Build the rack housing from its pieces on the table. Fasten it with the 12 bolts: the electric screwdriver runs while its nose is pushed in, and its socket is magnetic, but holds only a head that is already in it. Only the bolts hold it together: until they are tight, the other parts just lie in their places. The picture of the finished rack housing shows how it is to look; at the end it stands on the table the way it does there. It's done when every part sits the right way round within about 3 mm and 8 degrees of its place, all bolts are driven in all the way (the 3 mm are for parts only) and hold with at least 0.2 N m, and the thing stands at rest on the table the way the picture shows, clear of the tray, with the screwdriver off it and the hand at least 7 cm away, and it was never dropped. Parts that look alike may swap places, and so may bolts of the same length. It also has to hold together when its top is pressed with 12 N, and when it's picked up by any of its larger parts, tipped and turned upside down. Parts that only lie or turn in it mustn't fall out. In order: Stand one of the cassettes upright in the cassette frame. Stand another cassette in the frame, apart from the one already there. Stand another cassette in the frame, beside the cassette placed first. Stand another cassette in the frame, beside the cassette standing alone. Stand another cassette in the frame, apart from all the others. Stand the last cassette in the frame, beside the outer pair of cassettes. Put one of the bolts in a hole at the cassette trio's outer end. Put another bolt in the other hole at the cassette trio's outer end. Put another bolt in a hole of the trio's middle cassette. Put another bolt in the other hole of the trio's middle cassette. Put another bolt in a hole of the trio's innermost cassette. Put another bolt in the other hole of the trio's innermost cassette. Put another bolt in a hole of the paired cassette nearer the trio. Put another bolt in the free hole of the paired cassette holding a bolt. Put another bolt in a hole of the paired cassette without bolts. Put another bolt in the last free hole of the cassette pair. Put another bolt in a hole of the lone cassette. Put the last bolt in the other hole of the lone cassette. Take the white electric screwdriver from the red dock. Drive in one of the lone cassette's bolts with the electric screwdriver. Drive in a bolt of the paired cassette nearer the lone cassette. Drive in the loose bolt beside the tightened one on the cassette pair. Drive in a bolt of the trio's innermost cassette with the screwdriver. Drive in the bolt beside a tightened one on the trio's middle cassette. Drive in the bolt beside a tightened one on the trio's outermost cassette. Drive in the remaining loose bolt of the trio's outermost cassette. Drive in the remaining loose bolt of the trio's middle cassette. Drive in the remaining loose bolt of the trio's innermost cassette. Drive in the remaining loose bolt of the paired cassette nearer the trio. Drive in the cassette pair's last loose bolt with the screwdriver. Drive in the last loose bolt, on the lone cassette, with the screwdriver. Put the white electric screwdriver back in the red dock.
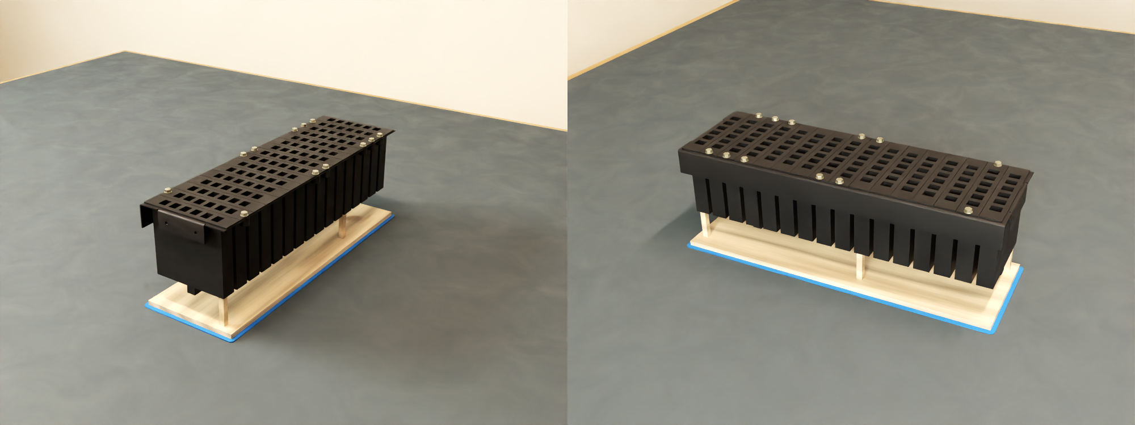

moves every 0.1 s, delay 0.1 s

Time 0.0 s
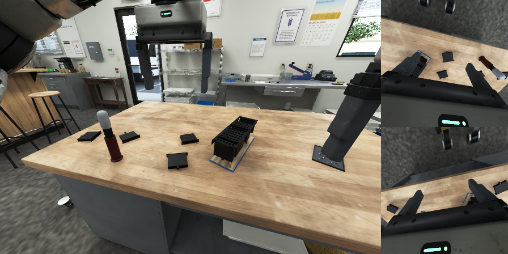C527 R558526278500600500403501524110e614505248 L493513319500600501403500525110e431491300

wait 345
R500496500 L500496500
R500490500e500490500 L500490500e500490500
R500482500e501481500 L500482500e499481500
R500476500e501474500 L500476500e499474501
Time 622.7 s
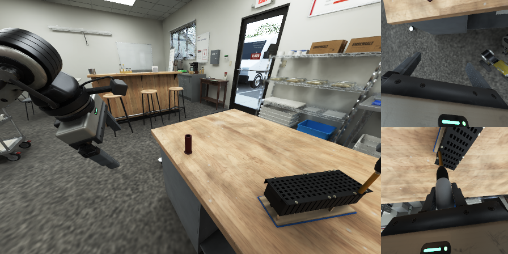C527 R636554319531590530430500571034e624515231 L451549321510591541531536412108e383532282

hold
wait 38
R501506499
R501504499
R501501500
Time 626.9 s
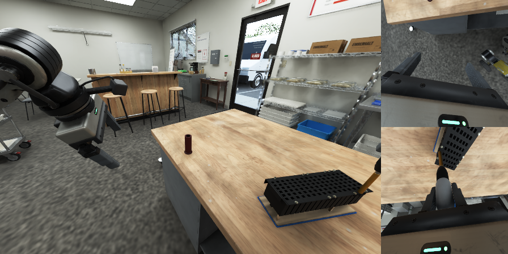C527 R636554319531590530430500571034e624515231 L451549321510591541531536412108e383532282

R501498500
R502494500499500501500
R504491499499500503500
R509486499500500505500
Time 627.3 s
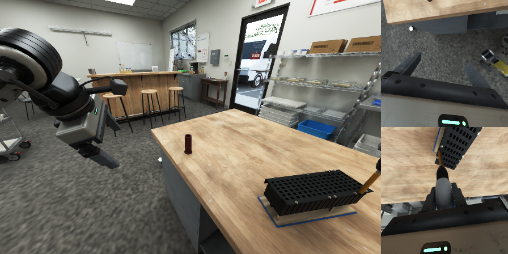C527 R636553319530591530430500571034e624514231 L451549321510591541531536412108e383532282

R514487500500500506500
R521492501500500509500
R524496502501500510500
R523500501501500509500
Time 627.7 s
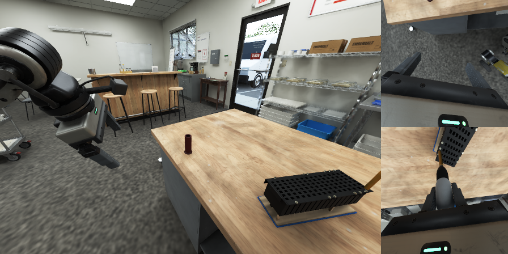C527 R642549319520593529430493571034e623514233 L451549321510591541531536412108e383532282

R519501501501500507500
R514502500500500505500
R508501500500500503500
R503500500
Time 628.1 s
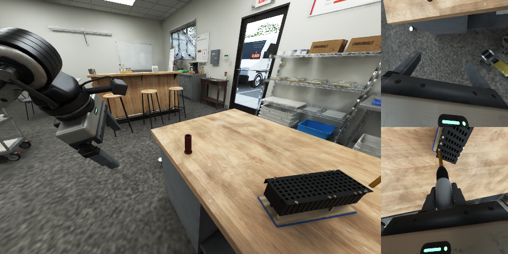C527 R650549320509595530431484571034e623515237 L451549321510591541531536412108e383532282

hold
hold
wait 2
R500499500500500501500
hold
